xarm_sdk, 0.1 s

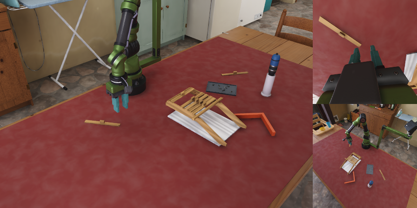R 198 -202 80, 0 0 -100, 7 100 0, 32. Camera 985 -755 771, -59 56 -58, 69 73 1
arm.set_servo_cartesian([197.9, -202.4, 79.9, -179.8, 0.0, 176.0])
arm.set_gripper_position(292)

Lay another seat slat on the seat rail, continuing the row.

arm.set_servo_cartesian([181.0, -230.2, 68.9, -179.8, 0.0, 156.5])
